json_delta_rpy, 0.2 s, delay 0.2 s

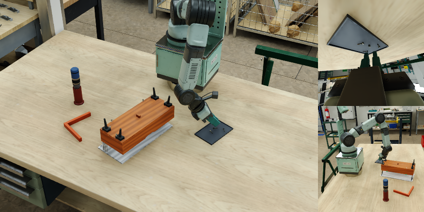R 262 256 44, -43 48 -77, -75 -66 0, 13. Camera 1664 733 1239, -70 -38 -61, -47 88 0

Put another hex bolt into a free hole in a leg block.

{"arm": {"position": {"x": 0.1, "y": -0.1, "z": -5.8}, "grip": 0.12}}
